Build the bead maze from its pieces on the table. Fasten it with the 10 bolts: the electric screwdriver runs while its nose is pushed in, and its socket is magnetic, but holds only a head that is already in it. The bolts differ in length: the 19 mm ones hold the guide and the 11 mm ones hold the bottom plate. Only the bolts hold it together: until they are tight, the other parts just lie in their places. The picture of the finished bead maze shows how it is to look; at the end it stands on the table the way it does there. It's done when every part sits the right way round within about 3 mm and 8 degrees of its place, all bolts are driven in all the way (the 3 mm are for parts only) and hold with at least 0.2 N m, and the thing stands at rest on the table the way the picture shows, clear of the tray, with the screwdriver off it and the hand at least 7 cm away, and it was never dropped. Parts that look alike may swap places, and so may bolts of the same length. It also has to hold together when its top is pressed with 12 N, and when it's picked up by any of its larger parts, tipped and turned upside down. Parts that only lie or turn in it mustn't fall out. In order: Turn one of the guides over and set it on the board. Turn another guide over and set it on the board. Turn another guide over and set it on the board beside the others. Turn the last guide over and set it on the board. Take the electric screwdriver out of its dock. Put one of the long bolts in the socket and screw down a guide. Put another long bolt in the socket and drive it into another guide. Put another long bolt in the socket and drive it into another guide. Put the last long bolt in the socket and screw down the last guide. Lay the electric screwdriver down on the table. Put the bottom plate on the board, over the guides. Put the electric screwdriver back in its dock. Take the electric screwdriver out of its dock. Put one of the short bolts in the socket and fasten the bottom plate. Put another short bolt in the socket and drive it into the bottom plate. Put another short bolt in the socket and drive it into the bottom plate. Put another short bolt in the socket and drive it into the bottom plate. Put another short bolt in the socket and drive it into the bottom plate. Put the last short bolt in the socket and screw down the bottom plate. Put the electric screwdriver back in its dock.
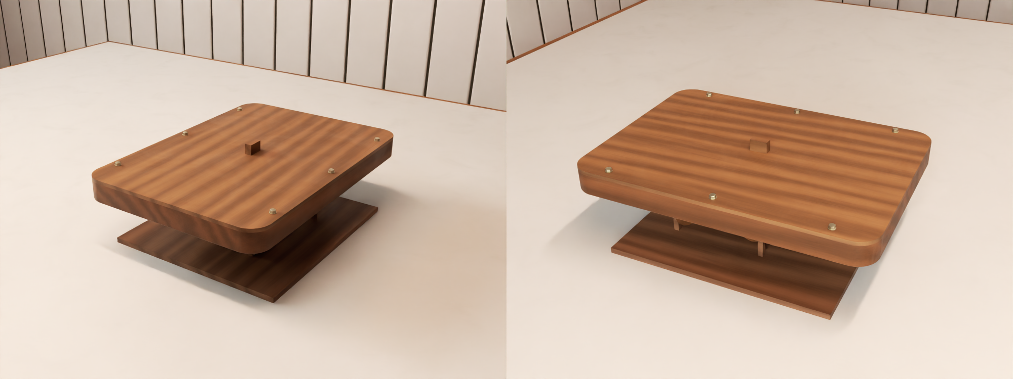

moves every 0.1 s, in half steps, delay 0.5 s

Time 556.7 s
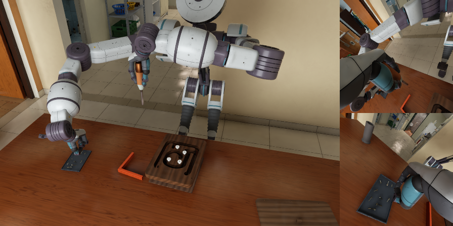C535 R390730504510599500518498598000t525550633i528567635m509555582e384638579 L468644523502600496562495422024t521463653i533418654m509417654e588608486

R584454514501498445500
R585452516501496445500t500503499
R584452520499496445500e495518513
R585452522499496445500
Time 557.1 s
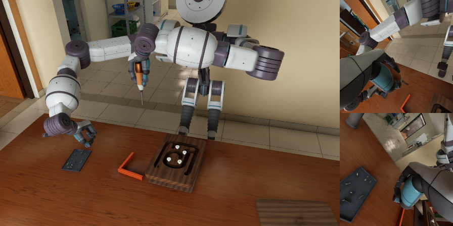C535 R407718506542591501515492598000t525550633i528566635m509555582e382636582 L468644522502600496562495422024t521463653i533418654m509417654e588607486

R583452525498496444500
R582454528496496444500
R581454531497496446500e496522515
R581456533497496446500
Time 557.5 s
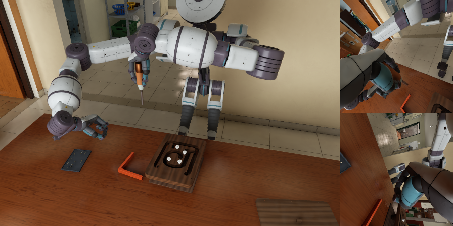C535 R425708509571570503509487599000t525550633i528566635m509555583e381641585 L468644523502600496562495422024t521463653i533418654m509417654e588608486

R578462530498496453500
R572468526497496461500
R562476520497498475500
R552486513499500487500e501504497
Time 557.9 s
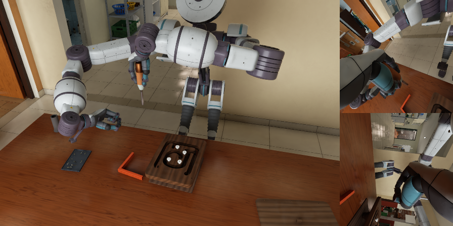C535 R443697514592540504501487599000t524551633i528566635m509555583e380645589 L468644523502600496562495422024t521463653i533418654m509417654e588608486

R541492507
R528496503501500497500
R516498501
hold
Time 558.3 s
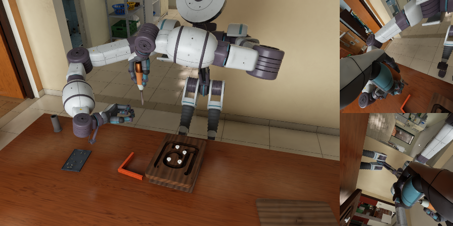C535 R459688520599510507494490599000t524551633i528566635m509555583e380650591 L468644523502600496562495422024t521463653i533418654m509417654e588608486

hold
hold
hold
hold
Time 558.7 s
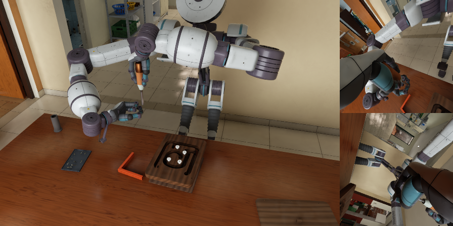C535 R468685522600505507493491599000t524551633i528566635m509555583e380650590 L468644523502600496562495422024t521463653i533418654m509417654e588608486

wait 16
Rt501503498
hold
hold
hold
Lt503475491
hold
hold
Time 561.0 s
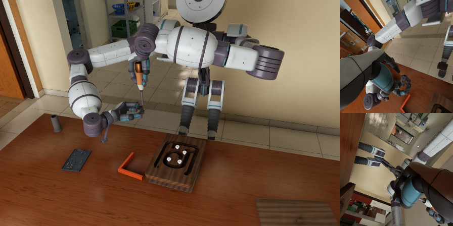C535 R468685522600504507493491599000t524551633i528566635m509555583e380650590 L468644523502600496562495422024t521463653i533418654m509417654e588608486

hold
hold
hold
hold
Lt503475492
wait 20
L500504500
L500512500
L500520500
L501524502
L503520501
L503512501
L501504502
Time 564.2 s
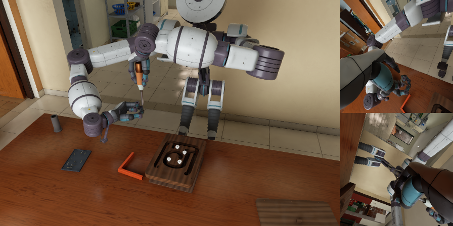C535 R468685522600504507493491599000t525551633i528566635m509555583e380650590 L468645523502600496562495422024t521463653i533418654m509417654e588608486

hold
hold
hold
hold
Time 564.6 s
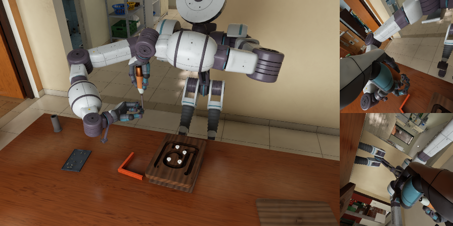C535 R468685522600504507493491599000t525551633i528566635m509555583e380650590 L468649523503600496562495422024t521463653i533418654m509417654e589610485

L500500500
L500506500
L500510500
L500512500
L500510500
Rt501503499 L502512499
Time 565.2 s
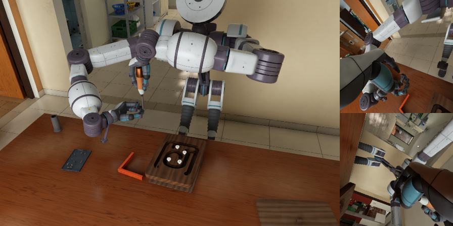C535 R468685522600504507493491599000t525551633i528566635m509555583e380650590 L468650523502600496562495422024t521463653i533418654m509417654e589611485

L502510499
L500508500
Rt499503498 L500506500
L500506500
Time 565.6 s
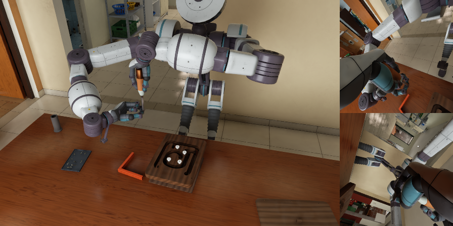C535 R468685522600504507493491599000t525551633i528566635m509555583e380650590 L468652523502600496562495422024t521463653i533418654m509417654e589612485

L500508500
hold
L500508500
Rt498503499i501497499 L501508502
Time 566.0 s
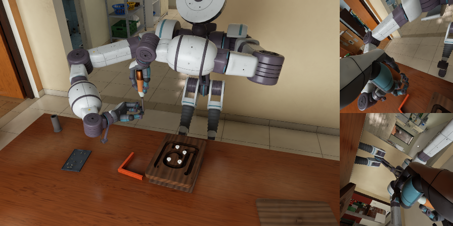C535 R468685522600504507493490599000t526551633i528567635m509555583e380651590 L468654523502600496562496422024t521463653i533419654m509417654e589613485

hold
hold
L502508499
hold
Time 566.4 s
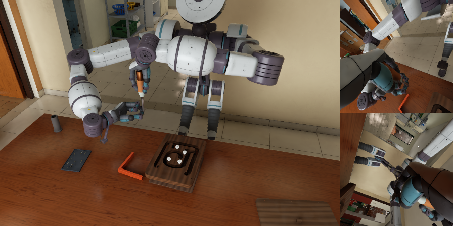C535 R468685522600504507493491599000t527550633i528567635m509555583e380651590 L468654523502600496562495422024t521463653i533419654m509418654e589613485

hold
Ri500497498
L500508500
hold
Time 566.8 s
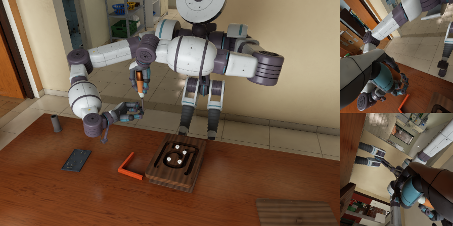C535 R468685522600504507493491599000t526551633i528566636m509555583e380651590 L468654523502600496562496422024t521463653i533419654m509418654e589613485

hold
hold
hold
Ri500498499
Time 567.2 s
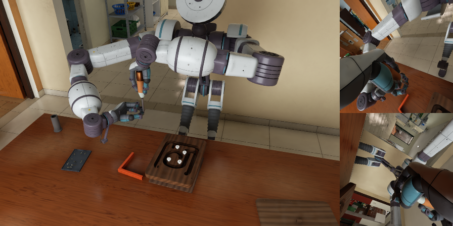C535 R468685522600504507493491599000t526551633i528566636m509555583e380651590 L468655523502600496562496422024t521463653i533419654m509418654e589613484

hold
Le497524495
L503502501
L502496499
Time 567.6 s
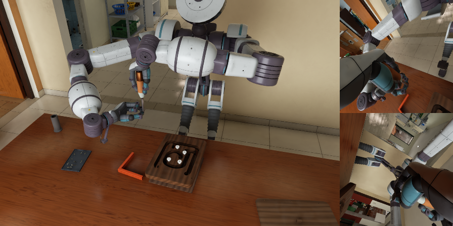C535 R468685522600504507493491599000t526551633i528565635m509555583e380651590 L468655523502600496562496422024t521463653i533419654m509418654e589613484

L500492500
L499490503
L501494502
hold
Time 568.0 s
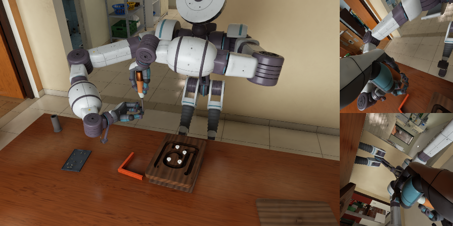C535 R468685522600504507493491599000t526551633i528565635m509555583e380650590 L468655523502600496562496422024t521463653i533419654m509418654e589615484

L502504499
L500510500
L500512500
L500510500
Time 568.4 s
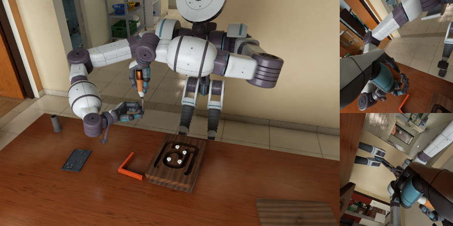C535 R468685522600504507493491599000t526551634i528565635m509555583e380650590 L468653523502600496562496422024t521463653i533419654m509418654e588615484

hold
hold
L501502502
L501498502
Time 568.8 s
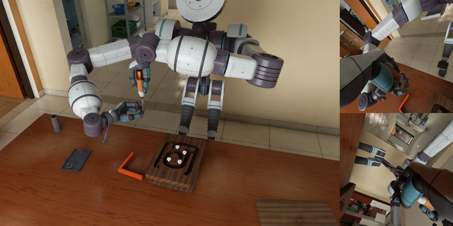C535 R468685522600504507493490599000t526551634i528565635m509555583e380650590 L468654523502600496562496422024t521463653i533419654m509417654e589615484

L500490500
L500482500
L500472500
L500464500
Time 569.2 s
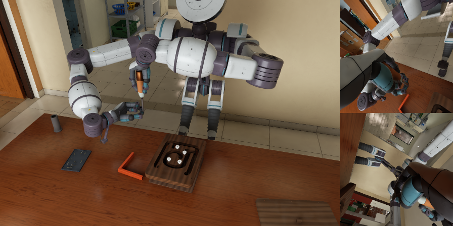C535 R468685522600504507493490599000t526551634i528565635m509555583e380650590 L468654523502600496562496422024t521463653i533419654m509418654e589616484

L500466500
L501474502
L501484502
hold
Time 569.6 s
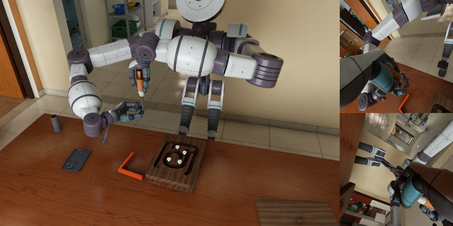C535 R468685522600504507493491599000t525551634i528565635m509555583e380650590 L468653523502600496562495422024t521463653i533419654m509417654e588615484

Rm500500501 L500500500
hold
hold
hold
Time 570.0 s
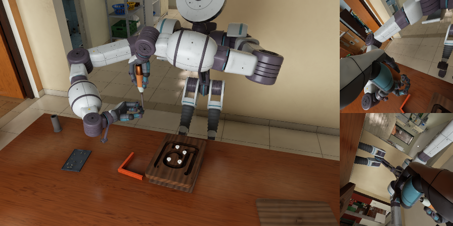C535 R468685522600504507493491599000t524551633i528566636m509555583e380650590 L468647523502600496562495422024t521463653i533419654m509417654e588612485

hold
hold
hold
hold
